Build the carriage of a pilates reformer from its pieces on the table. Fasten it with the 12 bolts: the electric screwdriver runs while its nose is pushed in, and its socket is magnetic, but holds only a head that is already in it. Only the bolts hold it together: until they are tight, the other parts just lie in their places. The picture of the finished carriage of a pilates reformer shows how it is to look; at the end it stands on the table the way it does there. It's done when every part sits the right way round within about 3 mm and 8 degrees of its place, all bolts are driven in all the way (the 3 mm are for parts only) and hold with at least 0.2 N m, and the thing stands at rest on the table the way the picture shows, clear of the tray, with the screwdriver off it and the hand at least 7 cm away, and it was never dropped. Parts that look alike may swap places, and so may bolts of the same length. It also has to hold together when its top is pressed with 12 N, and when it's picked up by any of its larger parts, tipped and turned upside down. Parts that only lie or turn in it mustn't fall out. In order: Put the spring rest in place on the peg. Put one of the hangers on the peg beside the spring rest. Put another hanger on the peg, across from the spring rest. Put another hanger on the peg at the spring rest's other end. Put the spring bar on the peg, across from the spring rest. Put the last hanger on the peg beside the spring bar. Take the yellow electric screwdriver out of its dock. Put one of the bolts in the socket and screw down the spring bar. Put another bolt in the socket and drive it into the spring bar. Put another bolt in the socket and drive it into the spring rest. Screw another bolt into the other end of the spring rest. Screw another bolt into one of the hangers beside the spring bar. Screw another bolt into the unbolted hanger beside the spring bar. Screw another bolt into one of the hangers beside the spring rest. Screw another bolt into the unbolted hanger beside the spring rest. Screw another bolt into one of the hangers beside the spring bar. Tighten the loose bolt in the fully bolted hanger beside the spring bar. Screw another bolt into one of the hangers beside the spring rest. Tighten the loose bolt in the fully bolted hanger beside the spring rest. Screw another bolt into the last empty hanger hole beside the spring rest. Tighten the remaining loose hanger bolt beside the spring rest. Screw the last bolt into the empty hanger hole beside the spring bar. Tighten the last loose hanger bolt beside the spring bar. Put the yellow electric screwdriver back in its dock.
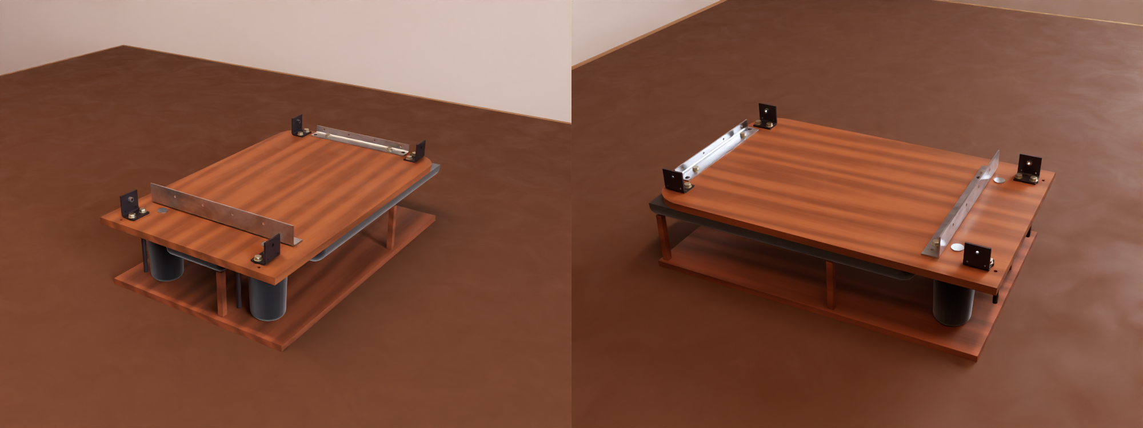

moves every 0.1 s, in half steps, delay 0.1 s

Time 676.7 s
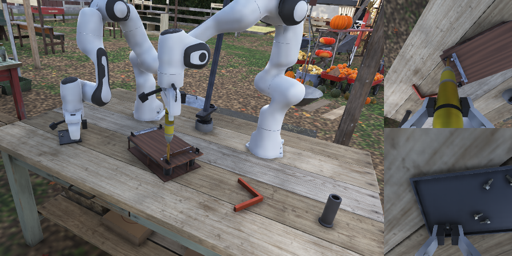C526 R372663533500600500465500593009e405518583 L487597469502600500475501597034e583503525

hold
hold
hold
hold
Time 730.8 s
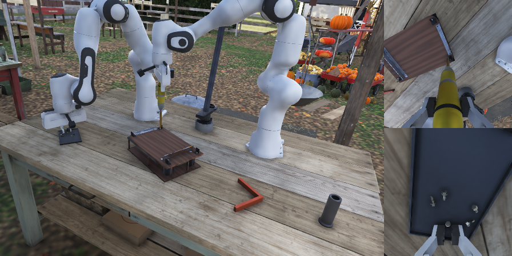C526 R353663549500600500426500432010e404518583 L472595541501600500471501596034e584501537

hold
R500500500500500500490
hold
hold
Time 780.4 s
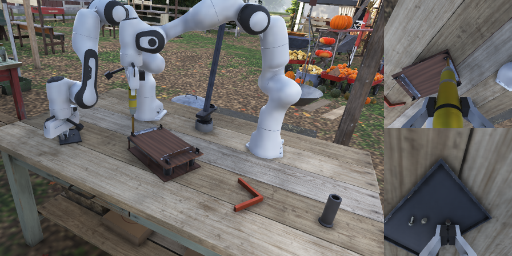C526 R358663533500600500474500403001e404520579 L443595521501600499470501595034e559512529

hold
hold
hold
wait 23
R500492500 L499492498
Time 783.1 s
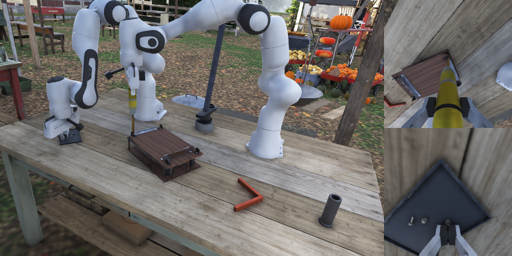C526 R358663533500600500474500403002e404520579 L443595521501600499470501595034e559512529

R500476500 L499478498
R507454497 L500456497
R524436491499504498500 L502432499
R549430484498508494500 L508416491
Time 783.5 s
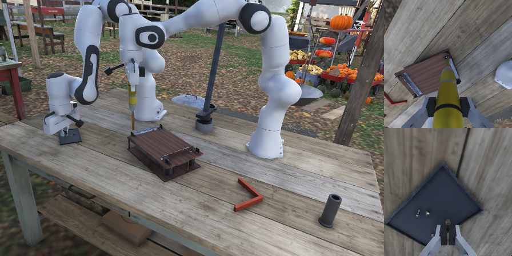C526 R359657533500600500474500403002e407517581 L443589521501600499470501595034e560512529

R575434478497512490500 L527414476500502500500
R594444473494510487500 L549426458500504500500
R603456468492510483500 L564446446
R604464470491508479500 L572464439502502499500
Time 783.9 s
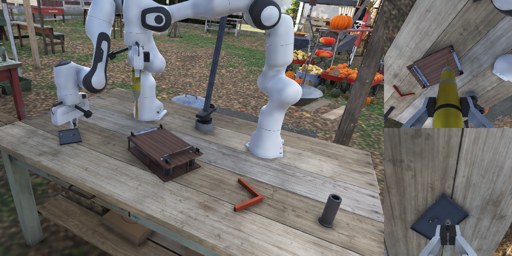C526 R375644528507600496466498406002e419508589 L450573515501600499472501596034e567508530

R604468470490506475500 L578474434502502499500
R603468468489506470500 L578480437500504500500
R604470467486506467500 L573488444
R606474466484506464500 L560494454499502498500
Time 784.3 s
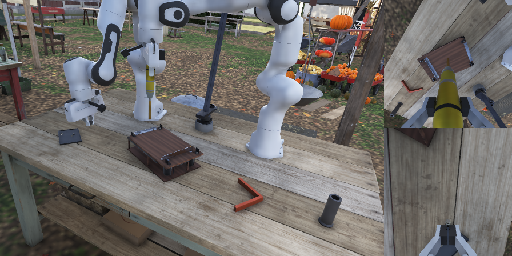C526 R400636521527595486460498408002e430503596 L468568501501600499475501597034e584502531

R606476469483504463500 L545494466
R603478468483502460500 L526496479
R602478467482502458500 L512498490
R600478465480502457500
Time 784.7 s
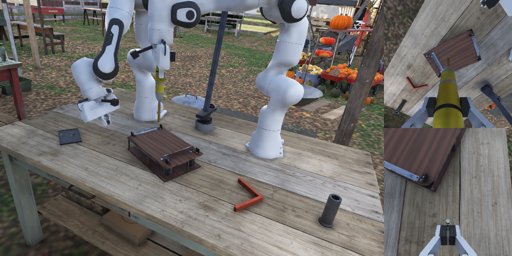C526 R419632515548584476457498410002e433503597 L475568496501600499475501597034e588501532

R600478468479502455500
R598480472478502454500
R595482472478502451500
R590484471477502449500
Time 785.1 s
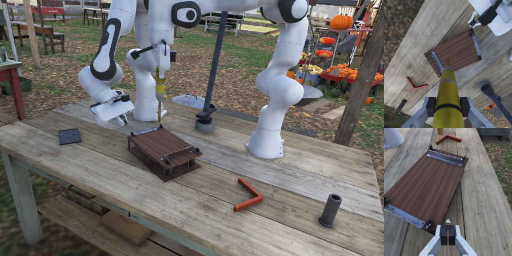C526 R440627509570561464455498410002e434503595 L475568496502600499475501597034e588501532

R581484470475500450500
R574484471477500452500
R567486474478502454500
R561490477479502458500e451536449
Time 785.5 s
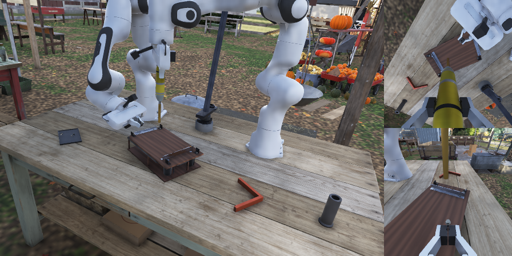C526 R458624503586528457455500411002e429507587 L475568496501600499475501597034e588501532

R551492477479500461500
R545494476483500470500
R541498477
R538500477498500494500
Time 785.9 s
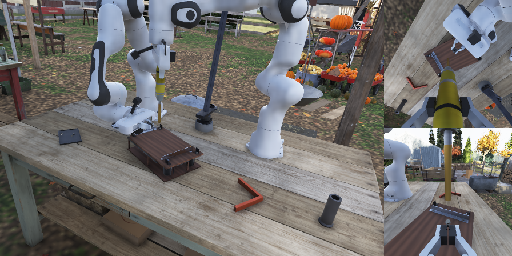C526 R469622498589501455455499411002e420514577 L475568496501600499475501597034e588501532

R532502482
R522502490
R512500496
hold
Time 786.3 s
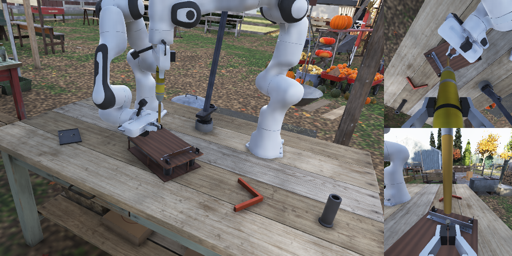C526 R475622495589499455455499411002e420516573 L475568496502600499475501597034e588501532

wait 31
R500500500500500500509
R504494499
R509486498
R509484498500500500509
